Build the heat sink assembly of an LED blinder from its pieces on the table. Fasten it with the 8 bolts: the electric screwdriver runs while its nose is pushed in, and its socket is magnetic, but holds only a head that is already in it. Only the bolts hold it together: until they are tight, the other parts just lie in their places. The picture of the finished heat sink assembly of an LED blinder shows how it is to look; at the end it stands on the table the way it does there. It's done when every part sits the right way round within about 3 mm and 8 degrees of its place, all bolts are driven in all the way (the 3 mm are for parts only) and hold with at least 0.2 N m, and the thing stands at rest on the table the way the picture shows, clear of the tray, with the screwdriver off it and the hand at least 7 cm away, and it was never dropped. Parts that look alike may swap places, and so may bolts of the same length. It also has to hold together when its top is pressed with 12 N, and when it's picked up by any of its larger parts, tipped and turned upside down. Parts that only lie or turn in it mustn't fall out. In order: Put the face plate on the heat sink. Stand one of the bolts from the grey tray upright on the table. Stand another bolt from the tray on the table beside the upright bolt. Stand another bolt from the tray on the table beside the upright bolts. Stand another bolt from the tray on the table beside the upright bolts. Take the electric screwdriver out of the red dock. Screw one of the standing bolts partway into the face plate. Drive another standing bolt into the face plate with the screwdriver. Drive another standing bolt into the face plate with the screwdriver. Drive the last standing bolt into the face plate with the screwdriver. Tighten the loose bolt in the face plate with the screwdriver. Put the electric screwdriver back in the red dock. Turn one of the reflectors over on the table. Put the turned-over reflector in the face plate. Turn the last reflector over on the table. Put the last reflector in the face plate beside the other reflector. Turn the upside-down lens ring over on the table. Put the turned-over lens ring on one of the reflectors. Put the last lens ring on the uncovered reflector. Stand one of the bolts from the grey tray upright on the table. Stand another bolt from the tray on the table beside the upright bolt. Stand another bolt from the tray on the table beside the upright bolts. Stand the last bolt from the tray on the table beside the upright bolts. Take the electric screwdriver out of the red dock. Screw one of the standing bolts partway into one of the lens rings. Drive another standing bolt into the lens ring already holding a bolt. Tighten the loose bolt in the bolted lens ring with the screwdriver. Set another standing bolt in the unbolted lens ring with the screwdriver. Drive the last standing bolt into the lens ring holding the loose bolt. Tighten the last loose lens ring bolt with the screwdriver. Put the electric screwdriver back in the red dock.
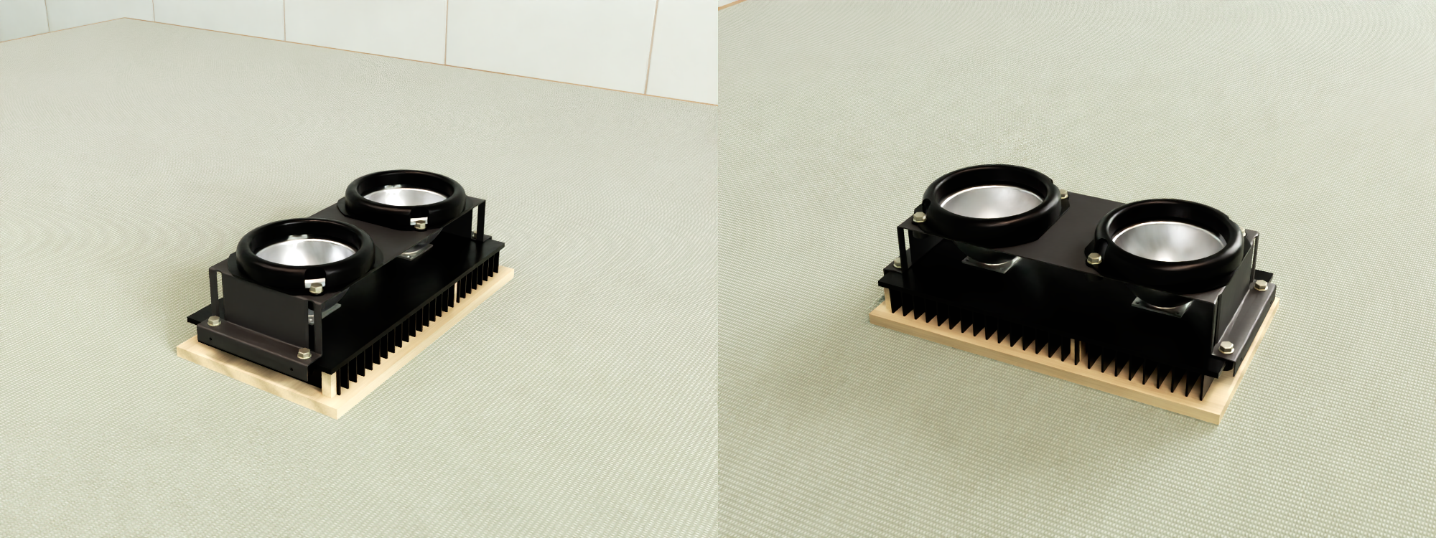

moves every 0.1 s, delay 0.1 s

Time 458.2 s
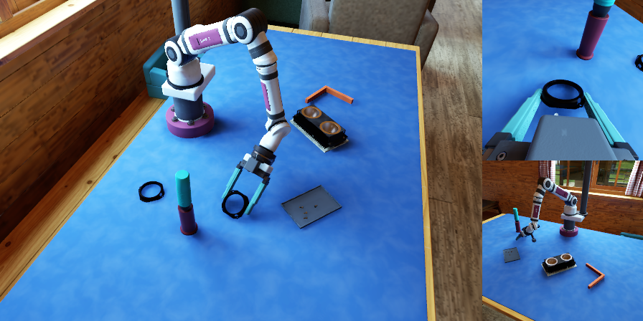C545 R501706403452566441422499562073

hold
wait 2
R500501500500500499514
hold
hold
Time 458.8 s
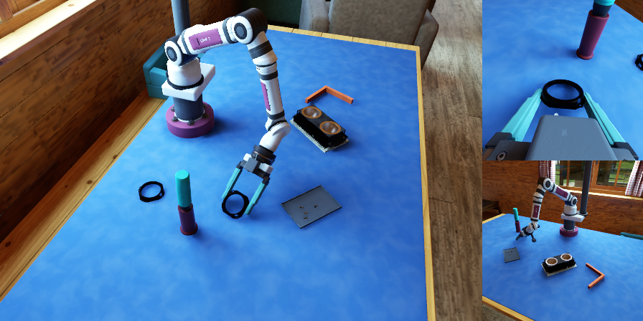C545 R501707403453566441422500562080

hold
hold
hold
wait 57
R501498500
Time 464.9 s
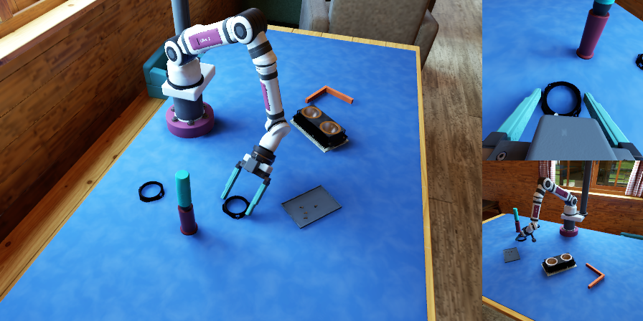C545 R501707403453566442422500563080

R501496501
R502492503
R502490504
R503488503
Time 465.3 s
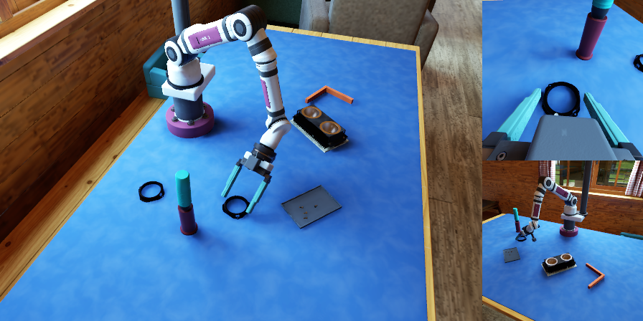C545 R502704404453566441422500562080

R503488503
R503488503
R502488503
R502487502
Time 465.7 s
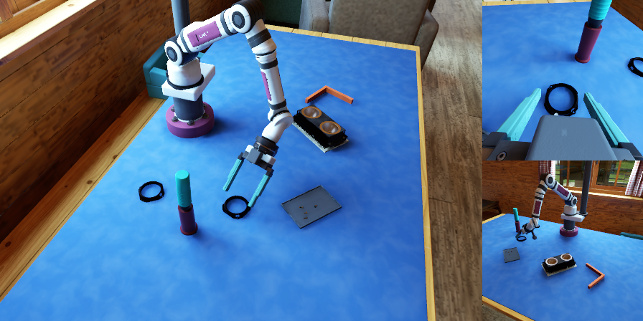C545 R503699406453566442422500562080

R501488502
R501489500500499499500
R501491499499498498500
R501494498499495496500
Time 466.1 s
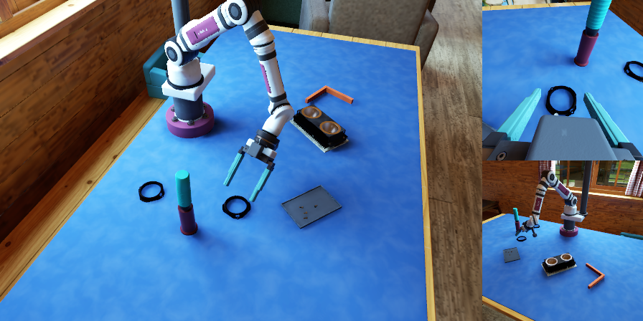C545 R504694406455567441421501561080

R501499498499492494500
R501502497500490491500
R502503497502490488500
R503503498504490486500
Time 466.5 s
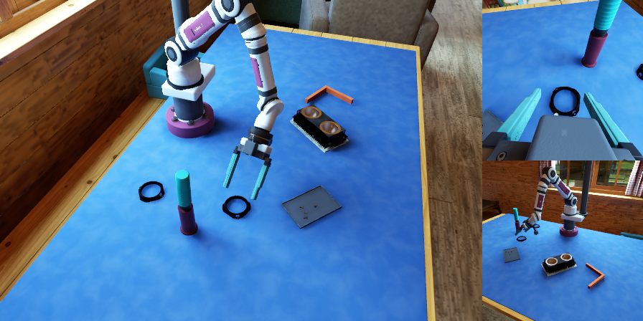C545 R504694405472571436414512550080

R503503499506491485500
R502502499507492486500
R502502499508493486500
R502502499509493487500
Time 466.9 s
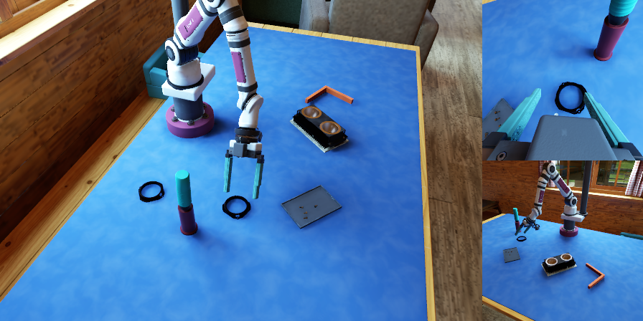C545 R506695404495581441413525542080

R501503500510494488500
R501503500510497489500
R500502501511501490500
R500501500513509488500
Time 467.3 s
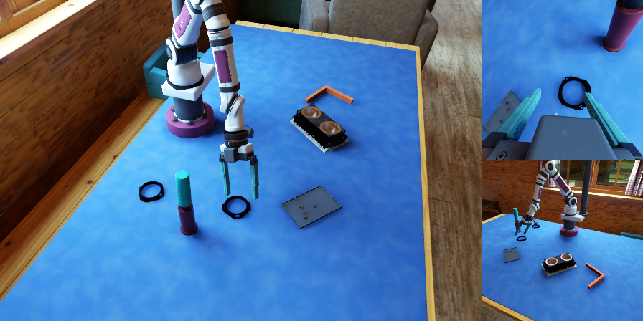C545 R506696405511588454416533543080

R499501500515517486500
R499502500516521486500
R500502500516521486500
R500502500515514490500
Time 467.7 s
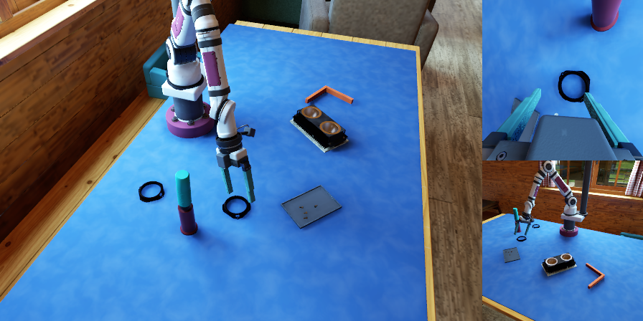C545 R505697405519593470439535571080

R499502501513504495500
R498502501511495501500
R498501501509490506500
R496502500508488510500
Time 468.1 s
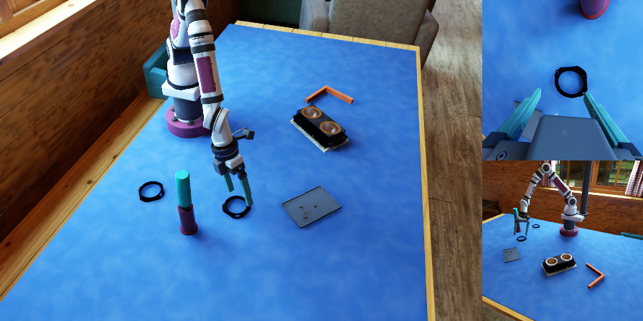C545 R505698405520597487437523575080

R495502500507488512500
R495503500505489512500
R496504499503491511500
R497507499503494509500
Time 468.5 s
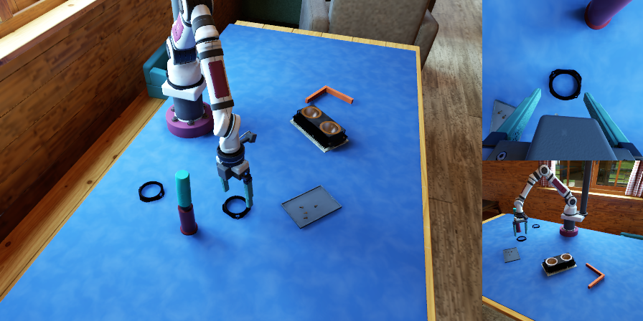C545 R503699405505600497424506565080

R498510499502497506500
R499511500501499503500
R500510500
R501507500
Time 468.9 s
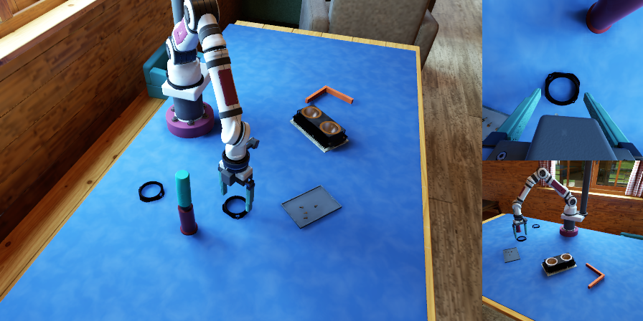C545 R502703405499600500422500563080

R501505500
R500502500
hold
hold
hold
